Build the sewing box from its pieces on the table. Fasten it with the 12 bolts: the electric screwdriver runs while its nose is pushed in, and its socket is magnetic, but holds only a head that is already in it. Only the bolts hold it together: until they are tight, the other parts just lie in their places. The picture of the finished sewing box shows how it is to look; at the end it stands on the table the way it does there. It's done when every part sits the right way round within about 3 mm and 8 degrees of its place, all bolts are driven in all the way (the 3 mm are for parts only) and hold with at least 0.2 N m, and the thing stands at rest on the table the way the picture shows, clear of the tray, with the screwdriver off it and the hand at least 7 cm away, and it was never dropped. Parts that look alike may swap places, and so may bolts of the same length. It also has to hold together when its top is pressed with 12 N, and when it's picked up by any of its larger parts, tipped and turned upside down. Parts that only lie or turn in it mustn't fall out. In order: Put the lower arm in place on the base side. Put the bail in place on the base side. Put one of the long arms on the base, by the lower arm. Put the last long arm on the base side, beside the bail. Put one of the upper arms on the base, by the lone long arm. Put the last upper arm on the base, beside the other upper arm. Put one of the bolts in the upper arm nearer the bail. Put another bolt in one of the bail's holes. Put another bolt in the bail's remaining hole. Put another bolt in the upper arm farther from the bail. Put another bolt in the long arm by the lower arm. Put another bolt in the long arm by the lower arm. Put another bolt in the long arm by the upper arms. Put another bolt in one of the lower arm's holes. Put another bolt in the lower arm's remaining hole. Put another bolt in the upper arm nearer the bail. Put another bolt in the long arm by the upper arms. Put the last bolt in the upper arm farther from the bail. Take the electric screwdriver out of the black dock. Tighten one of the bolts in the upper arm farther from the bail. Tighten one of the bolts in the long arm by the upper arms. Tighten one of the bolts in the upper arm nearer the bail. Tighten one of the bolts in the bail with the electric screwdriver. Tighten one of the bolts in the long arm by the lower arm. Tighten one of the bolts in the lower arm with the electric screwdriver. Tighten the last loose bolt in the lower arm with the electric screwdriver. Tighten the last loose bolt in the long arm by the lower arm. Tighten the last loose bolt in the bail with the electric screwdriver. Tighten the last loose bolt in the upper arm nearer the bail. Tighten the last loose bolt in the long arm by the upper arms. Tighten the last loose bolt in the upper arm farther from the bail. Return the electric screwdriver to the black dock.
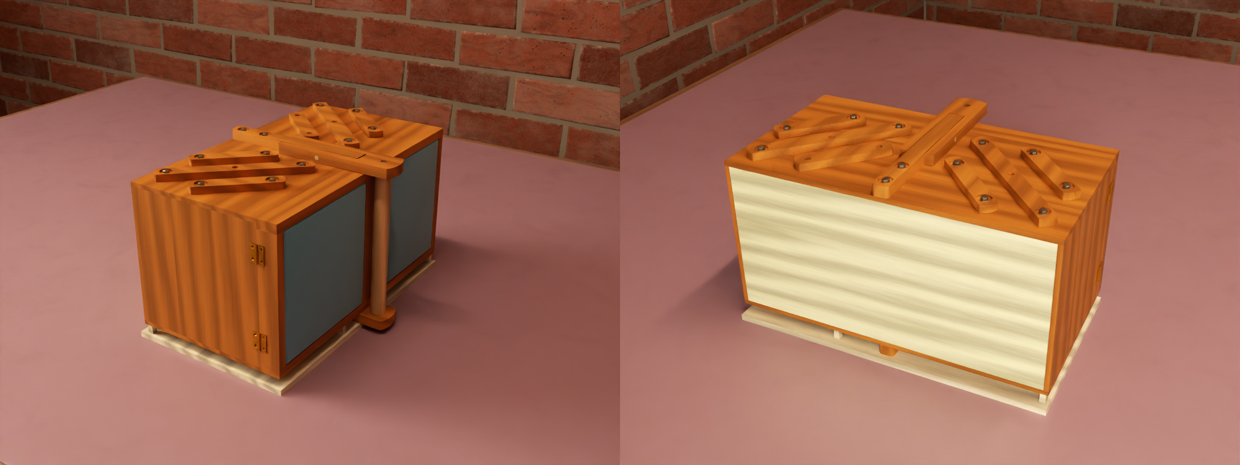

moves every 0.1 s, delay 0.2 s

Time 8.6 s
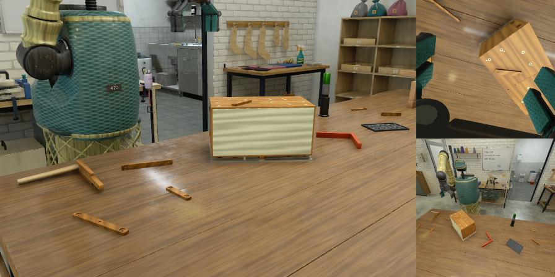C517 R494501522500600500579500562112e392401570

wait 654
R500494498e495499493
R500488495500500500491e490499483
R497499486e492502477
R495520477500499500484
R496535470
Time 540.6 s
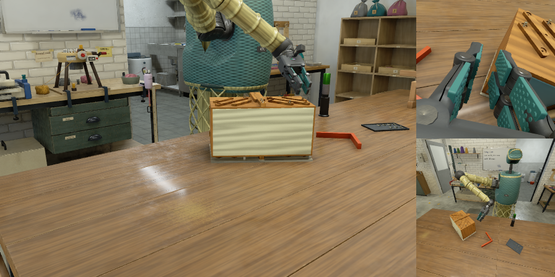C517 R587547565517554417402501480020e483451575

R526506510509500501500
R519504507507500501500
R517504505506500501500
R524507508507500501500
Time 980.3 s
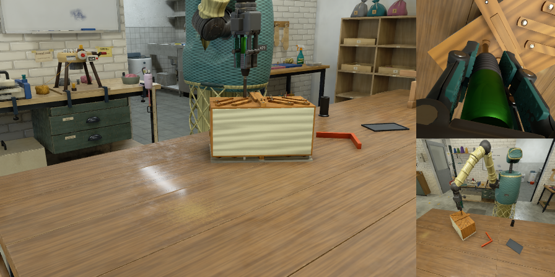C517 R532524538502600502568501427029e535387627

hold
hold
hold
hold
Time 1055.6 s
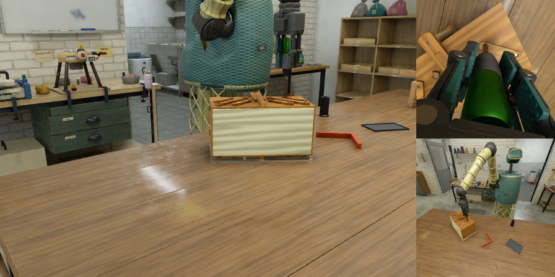C517 R565524538502600503568501427029e551391629

hold
hold
hold
hold
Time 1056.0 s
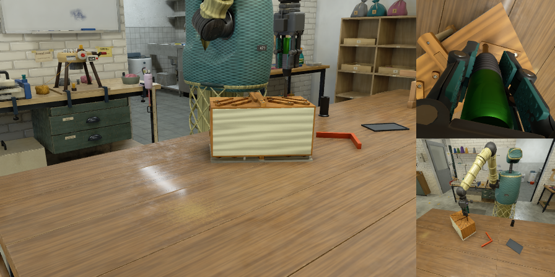C517 R565524538502600503568501427029e551391629

hold
hold
hold
hold
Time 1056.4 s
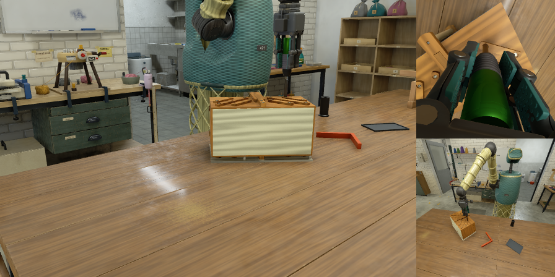C517 R565524538502600503568501427029e551391629

hold
hold
hold
Re494500495
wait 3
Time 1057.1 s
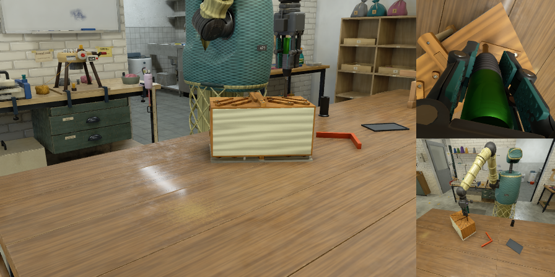C517 R565524538502600503568501427029e550391629

hold
hold
hold
hold
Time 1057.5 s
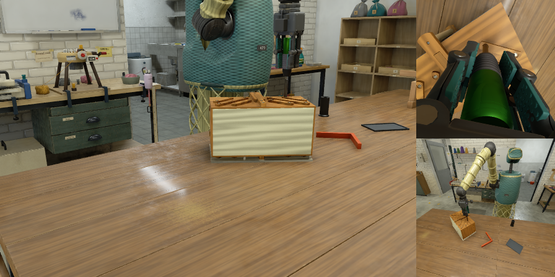C517 R565524538502600503568501427029e550391629

hold
hold
hold
hold
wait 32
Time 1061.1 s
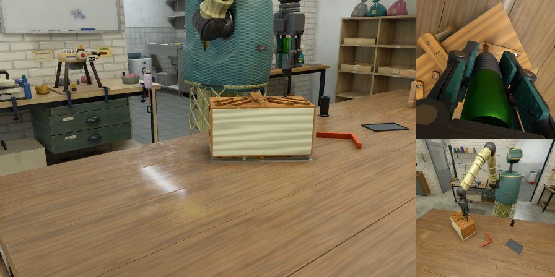C517 R565524538502600503568501427029e550391629

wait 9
R501504501
R501495502
R501484503500499499500
R505482510501493499500
R511485519501487500500
R518493530500481500500
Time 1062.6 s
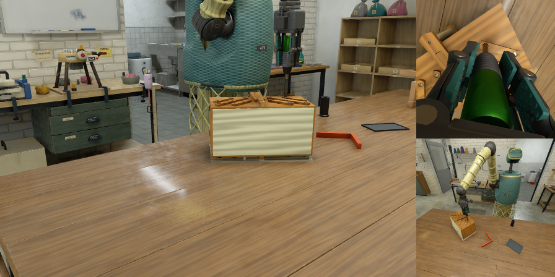C517 R565522538502600503569501427029e549389631

R522499538500476500500
R524503542500473500500
R525504542500472500500
R526505542501471499500
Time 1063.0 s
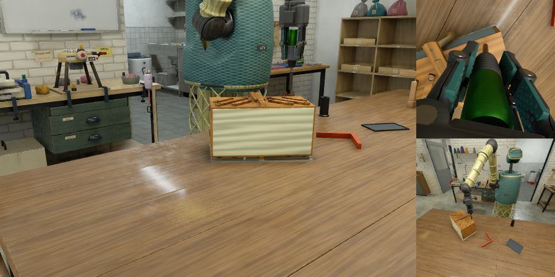C517 R572519550501600503586501448029e547384638

R524505542501472499500
R523506542501472500500
R524506542500472500500
R526506542500472500500
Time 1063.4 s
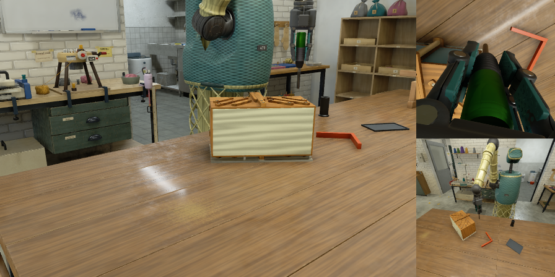C517 R582521568500600504599500488029e544380644

R526506541501472499500
R525506542501472499500
R524505543501472500500
R524505543500472500500
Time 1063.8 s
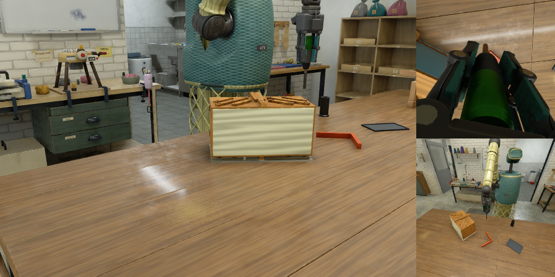C517 R593524586498600503595501530029e544378649

R525506543500472500500
R525507541501473499500
R524508541501473499500
R524507542501472500500
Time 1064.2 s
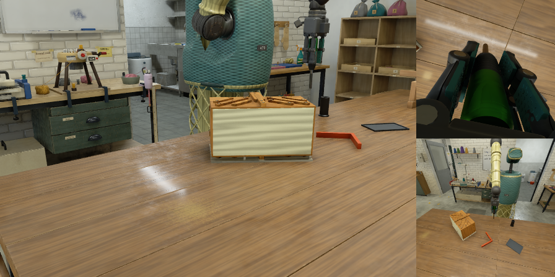C517 R603527605497600502574501567029e546377653

R526506543500472500500
R527505543500472500500
R526505542501472500500
R524505541501473499500
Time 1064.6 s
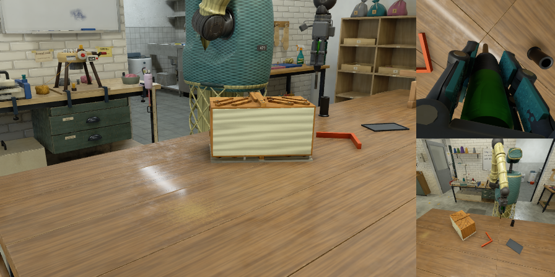C517 R614530623496600501541501591029e550378655

R523506542501472499500
R523507543500472500500
R524507542500473500500
R523507537501476500500
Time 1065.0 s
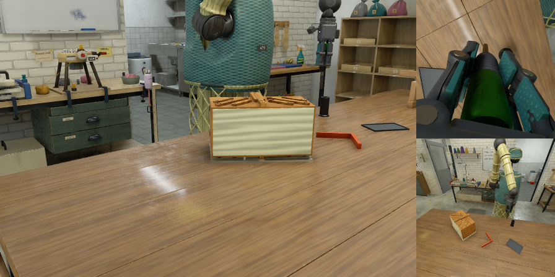C517 R625533641497600500500500600029e555380657

R519507529501481500500
R512509518501488499500
R506511510500494499500
R501510503
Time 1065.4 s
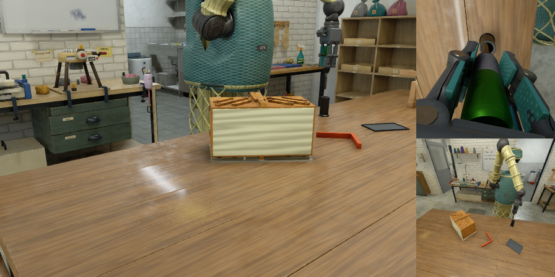C517 R634536656496600498465500594029e563383659

R499506501500499500500
R499502500
hold
hold
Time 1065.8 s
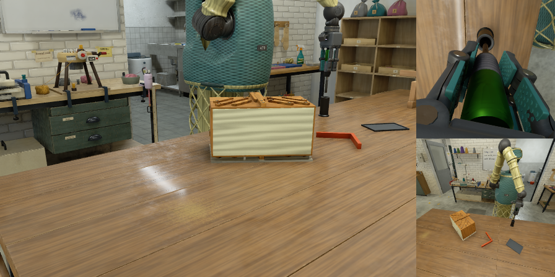C517 R636541659497600498459501591029e567385659

hold
hold
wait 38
Re497503487
Re494506474
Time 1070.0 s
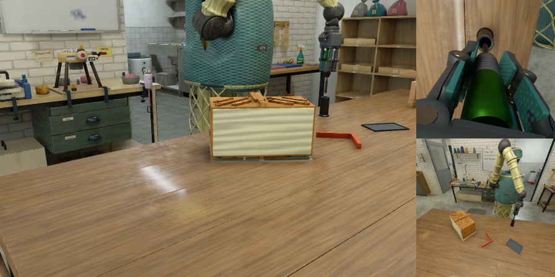C517 R636541659497600498459500591029e567385659

Re492509469
Re491510467
Re492512467
Re492513466
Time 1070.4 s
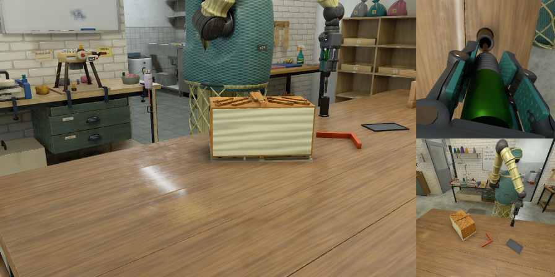C517 R636541659497600498459500591029e565387650

Re492516465
Re491518464
R500501500e493519466
R500507500
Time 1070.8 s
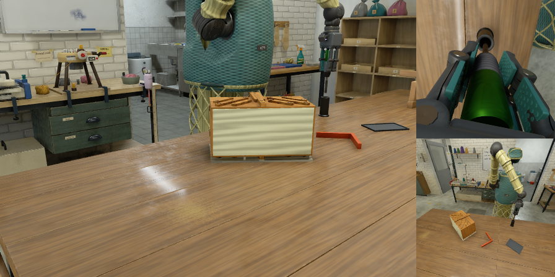C517 R635541659497600498459501591029e562393636

R500514500e508510493
R500519501
R499523500
R499525500
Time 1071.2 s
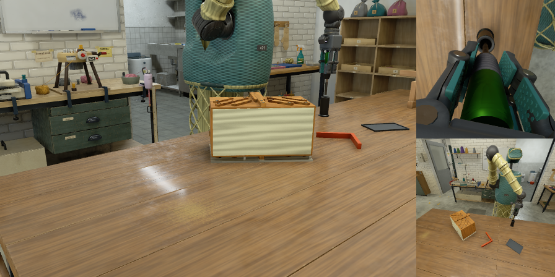C517 R636544659497600498459500591029e562399627

R499525501
R500525501e518512502
R500524500e515516495
R499520499
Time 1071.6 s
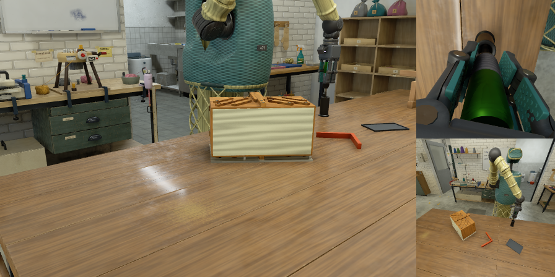C517 R635555659497600498459500591029e569403628

R499514499
R500508500e506506500
R500506501
R500505500
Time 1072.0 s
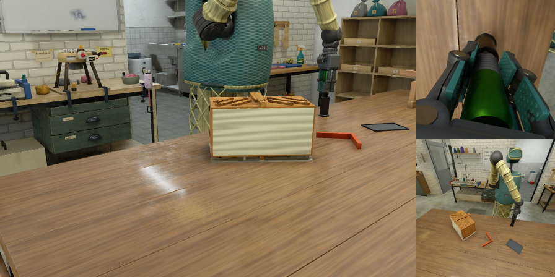C517 R635564658497600498459500591029e575408627

R500504500
R499504500
hold
hold
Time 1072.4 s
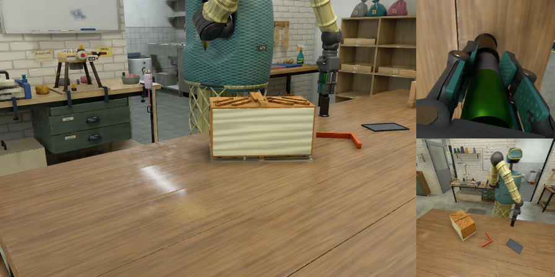C517 R635566659497600498459500591029e576410627

hold
hold
R499504500500500501519
R500503500
R501496500500500500514
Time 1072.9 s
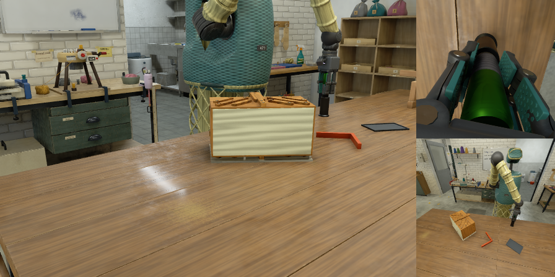C517 R635566659497600498459501591029e576409627

R501482501
R499471501
R499464501e475484494
R500462502500500500504
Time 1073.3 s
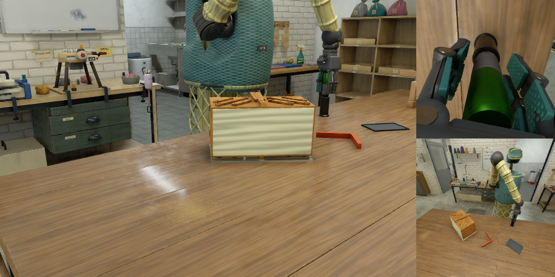C517 R636563659497600498459501591050e575408627

R501462500
R501461498e472488494
R501461498500500501503
R501461499500500500505
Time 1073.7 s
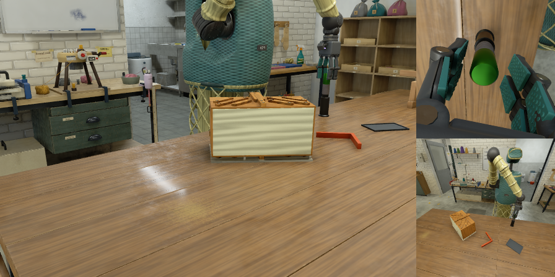C517 R635547659497600498460501591054e564401626

R500461501
R500464502e477490497
R499472500
R500482499
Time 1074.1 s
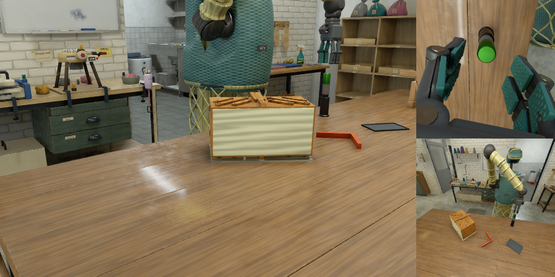C517 R636530659498600498459501591059e552395625

R500490500
R500495501
R500498500
hold
